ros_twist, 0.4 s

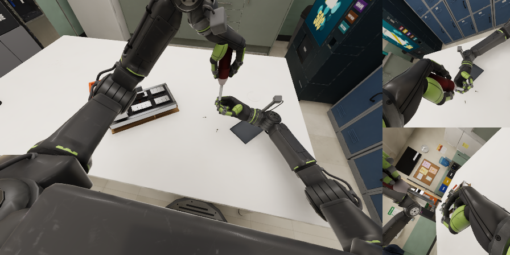R 470 -2 145, -56 81 19, 82 57 0, 0, tips 18 41 106, 19 53 107, 6 45 63, -10 43 56, -22 42 51. L 476 -6 293, 1 -2 -100, -53 85 -3, 26, tips 15 -21 124, 24 -62 125, 6 -64 125, -10 -43 57, -22 -42 51. Base. Head 12 56. Camera 94 14 552, 55 12 -83, 21 -98 0

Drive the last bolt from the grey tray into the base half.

right_twist: {linear: {x: 0.000, y: 0.000, z: 0.000}, angular: {x: 0.00, y: 0.00, z: 0.00}}
right_gripper: {position: 0.000}
right_thumb: {thumb_x: 0.000, thumb_y: 0.000, thumb_z: 0.000}
right_index: {index_x: 0.000, index_y: 0.000, index_z: 0.000}
right_middle: {middle_x: 0.000, middle_y: 0.000, middle_z: 0.000}
right_ring: {ring_x: 0.000, ring_y: 0.000, ring_z: 0.000}
right_little: {little_x: 0.000, little_y: 0.000, little_z: 0.000}
left_twist: {linear: {x: 0.003, y: -0.012, z: -0.037}, angular: {x: 0.12, y: 0.01, z: -0.08}}
left_gripper: {position: 0.012}
left_thumb: {thumb_x: 0.000, thumb_y: 0.000, thumb_z: 0.000}
left_index: {index_x: 0.000, index_y: 0.000, index_z: 0.000}
left_middle: {middle_x: 0.000, middle_y: 0.000, middle_z: 0.000}
left_ring: {ring_x: 0.000, ring_y: 0.000, ring_z: 0.000}
left_little: {little_x: 0.000, little_y: 0.000, little_z: 0.000}
cmd_vel: {linear: {x: 0.000, y: 0.000}, angular: {z: 0.000}}
head: {pan: 0.00, tilt: 0.00}
